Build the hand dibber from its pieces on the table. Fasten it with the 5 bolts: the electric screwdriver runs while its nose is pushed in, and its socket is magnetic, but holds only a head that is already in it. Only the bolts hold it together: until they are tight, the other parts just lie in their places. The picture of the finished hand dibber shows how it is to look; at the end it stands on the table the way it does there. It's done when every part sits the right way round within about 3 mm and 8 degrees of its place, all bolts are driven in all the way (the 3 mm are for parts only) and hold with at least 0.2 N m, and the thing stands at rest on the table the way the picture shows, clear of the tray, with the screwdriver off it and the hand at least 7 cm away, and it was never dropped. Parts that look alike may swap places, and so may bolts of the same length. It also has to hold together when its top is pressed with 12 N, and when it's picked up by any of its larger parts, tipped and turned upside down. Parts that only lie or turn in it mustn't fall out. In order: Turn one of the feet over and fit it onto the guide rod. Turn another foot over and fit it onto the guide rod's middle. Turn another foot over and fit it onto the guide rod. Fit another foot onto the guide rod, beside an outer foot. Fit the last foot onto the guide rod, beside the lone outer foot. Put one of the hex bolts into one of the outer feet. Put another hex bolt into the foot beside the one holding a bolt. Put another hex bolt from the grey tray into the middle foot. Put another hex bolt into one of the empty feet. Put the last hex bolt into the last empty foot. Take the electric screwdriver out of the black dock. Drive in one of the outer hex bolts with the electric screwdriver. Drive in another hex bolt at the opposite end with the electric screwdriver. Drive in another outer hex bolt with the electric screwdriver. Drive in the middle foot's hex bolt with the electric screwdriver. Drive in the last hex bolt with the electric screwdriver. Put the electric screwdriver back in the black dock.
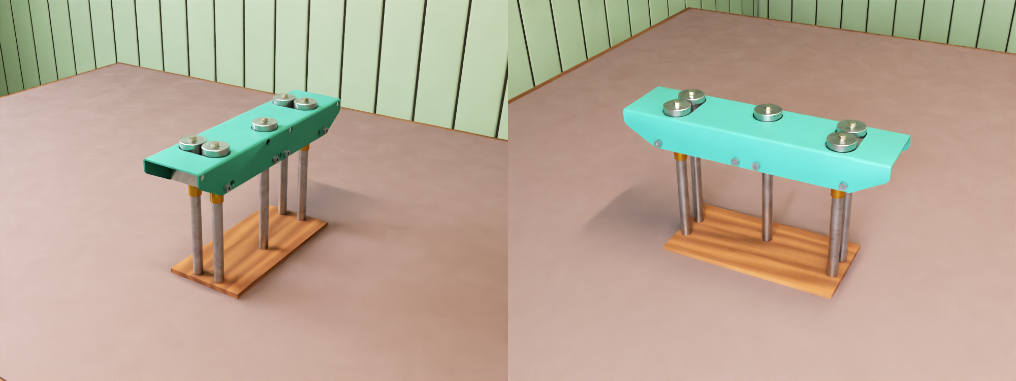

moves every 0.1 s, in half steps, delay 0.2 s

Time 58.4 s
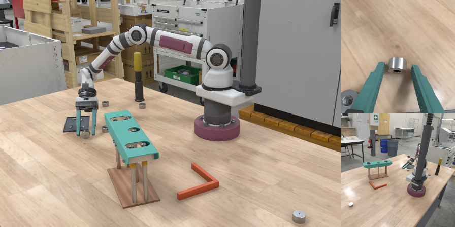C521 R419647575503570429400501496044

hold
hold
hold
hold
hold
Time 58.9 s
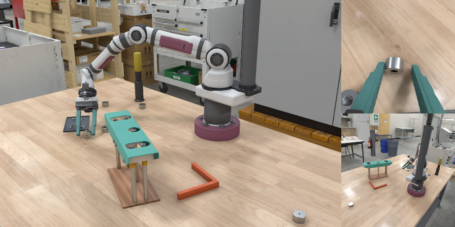C521 R419647575503570429400501496044

hold
R500500500503500500500
R501498499511500500500
R502496496523500501500
R503494494540500501500
R503494494555500501500
R503494494564498501500
R502496496569498501500
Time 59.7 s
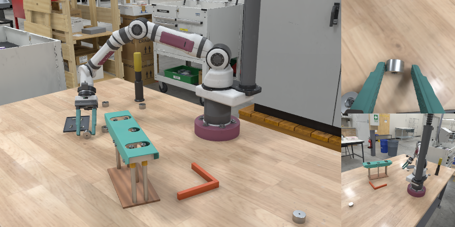C521 R420646574503578437400501496044

R502498496571500503500
R500498494571500503500
R500500494568500502500
R503504497568500502500
R503506500568500502500
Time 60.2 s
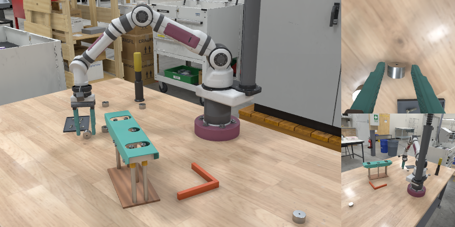C521 R420645573501600497400501496044

R503506500568500502500
R500506500565500502500
R500506500559500502500
R501504501545500502500
R503504500530500503460
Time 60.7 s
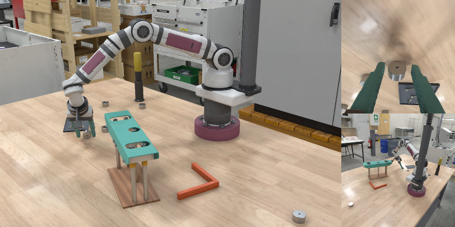C521 R421646573499588547400501496044

R501504501514500501460
R501502501506500500460
hold
hold
hold
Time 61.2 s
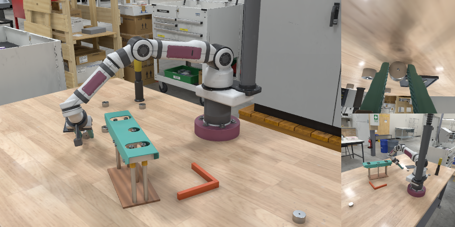C521 R420647573498571571400500497030

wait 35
R500494500
R501482499499500499500
R504462493496500496500
R513438482489500491500
R522424471481502485500
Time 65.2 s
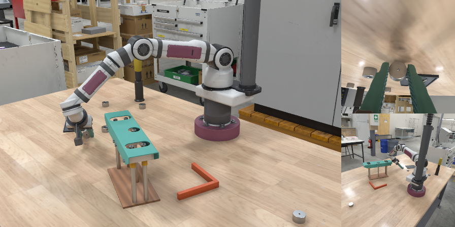C521 R421646573498571570400501496030

R528416460474502478500
R534412452470502473500
R537412446467502473500
R540416443464502473500
R540420441461500476500
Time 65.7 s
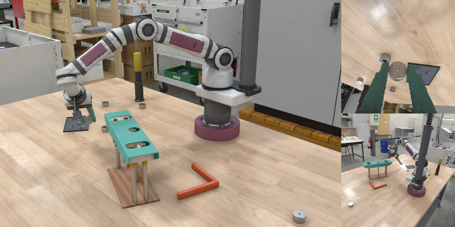C521 R426627564509582556401514495030

R540422438457500477500
R543426435456500479500
R544432432450500481500
R545440428447498484500
R547446424442498488500
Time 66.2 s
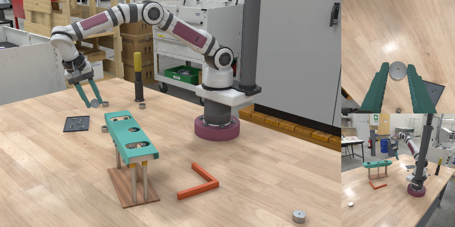C521 R437606549527593525406530487030

R545456420438498492500
R544468418435500498500
R544484415430502505500
R541498418429504509500
R538514426434506512500
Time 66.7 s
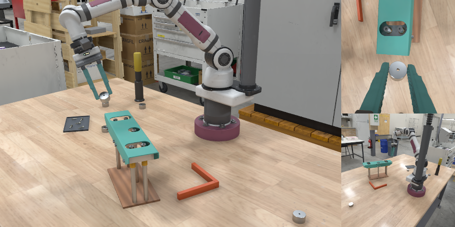C521 R449594529534591477409527470030

R529524443447506514500
R518530467468506510500
R509526486486504505500
R502516496
hold
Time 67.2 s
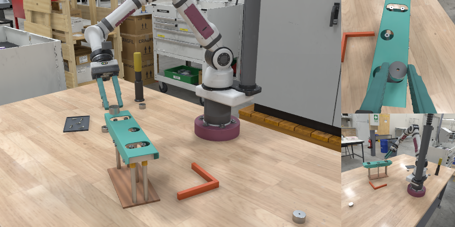C521 R457598513525572435406502466030

R500500500
hold
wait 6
R500504503
R498506504
R498506504
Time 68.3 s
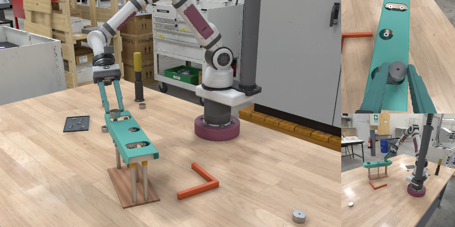C521 R458600512524571433406500467030

R498504504
R500504503
R500506500
R500506500
R500504500
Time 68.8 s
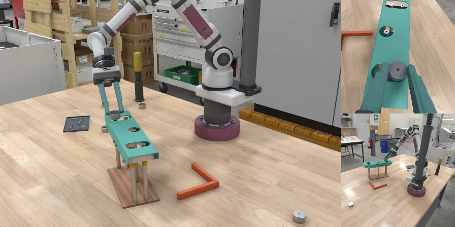C521 R457601513524571433406500467030

R500504500
R500506500
R500508500
R500510500
R500500500
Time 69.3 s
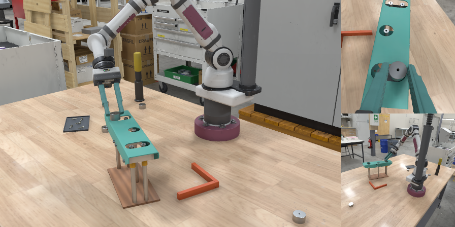C521 R457602513524570433406500467030

hold
hold
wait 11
R500502500
R500504500
R500506500
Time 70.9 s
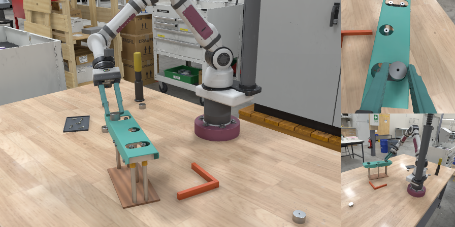C521 R457602513524571433406500467030

hold
hold
R499502499
hold
R500504497
R500504497
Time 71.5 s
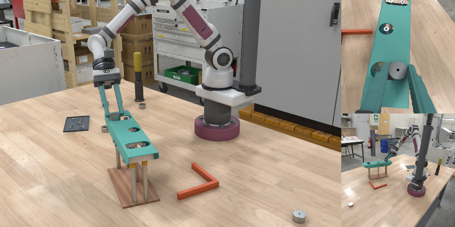C521 R457603513524571433406500467030

R501504499
R501504501
R500504500
R500504500499498499500
R500504500
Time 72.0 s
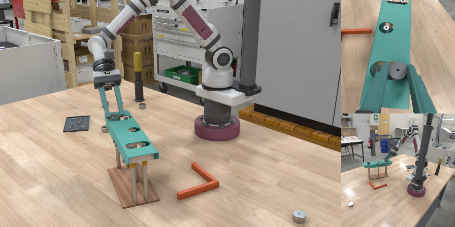C521 R457605513524571433406500467030

hold
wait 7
R500502500
R499502499503500500515
R499502499501500499514
hold
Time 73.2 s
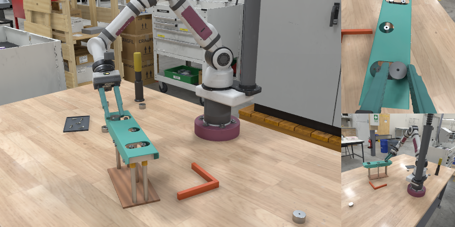C521 R457605513525570433406500466030

R500502500500502500500
hold
hold
hold
hold
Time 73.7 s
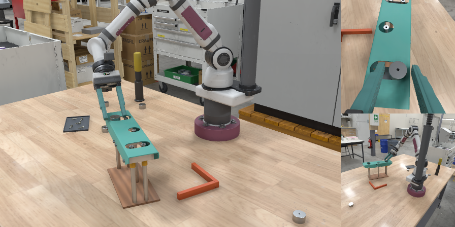C521 R457605513524570433406501466044

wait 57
R500494500
R498482504503500500500
R495470513509500497500
R489464538523502492500
R481464564539506489500
R474472584550508489500
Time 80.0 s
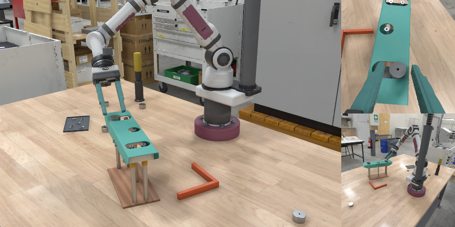C521 R457601515525573436406503467044

R473484594556510489500
R471498601557512491500
R471510601555512495500
R471522598552510501500
R473534594549510503500
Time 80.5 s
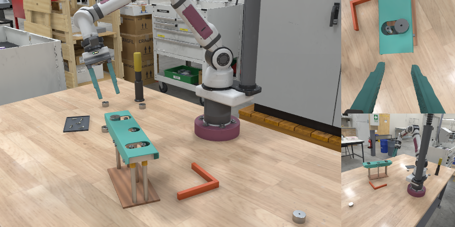C521 R451596535528590467405522479044

R474542590548510505500
R474550587546510509500
R474556584543508511500
R476564580539508513500
R479568574536506515500
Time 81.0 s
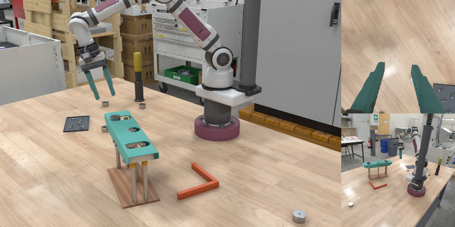C521 R443606561523597507403523501044

R479572569533506515500
R481574567532504517500
R482578563529504517500
R485576552525502515500
R489570538519502512500
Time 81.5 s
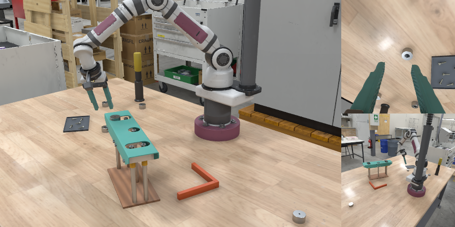C521 R438624580513593535401509512044

R492556521
R497538508504500504500
R500520503
hold
hold
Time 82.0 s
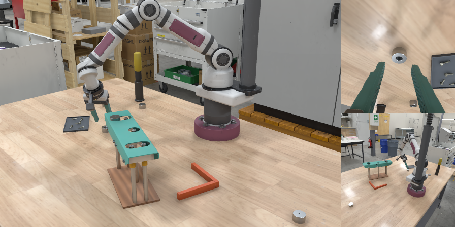C521 R435638587507589545401501514044

hold
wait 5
R499502501504500499500
R500508506514500498500
R501518510527500497500
R501530513538500494500
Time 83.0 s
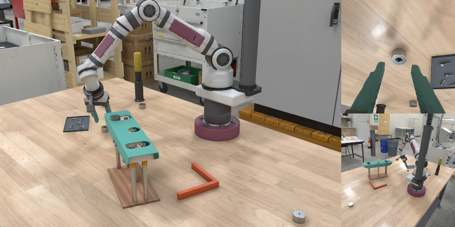C521 R435639587507588547401501514044

R501536513538500494500
R501534510528500498500
R501524504516498499460
R501512501506498500460
R500504500501500499460
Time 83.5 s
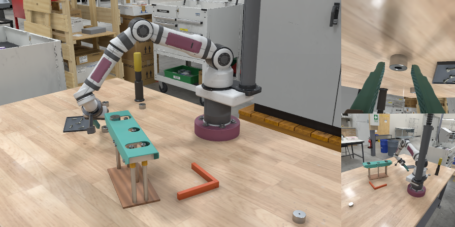C521 R435646590511572569401501514044

R499500501500500500467
hold
R500500500
hold
hold
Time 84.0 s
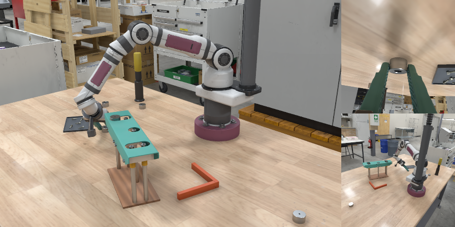C521 R435647590510571570401501514030

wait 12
R500492500496502496500
R500484500490504493500
R500482500478508482500
R499488501464512470500
R499494501450516464500
R500498500442516464500
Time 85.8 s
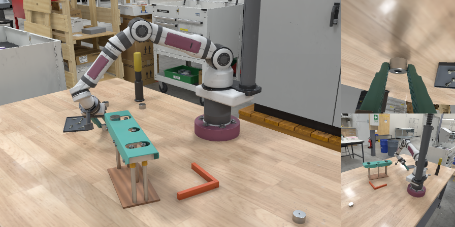C521 R436645590517575564402508516030

R500500500435516471500
R499502501431516479500
R499502501430514492500
R500500500428514502500
R500500500430516513500
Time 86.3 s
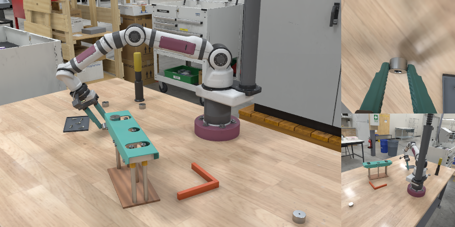C521 R436644590547588510412546514030

R500500500433518524500
R503500500439520535500
R503500500445522543500
R500500500453524546500
R499500501463524548500
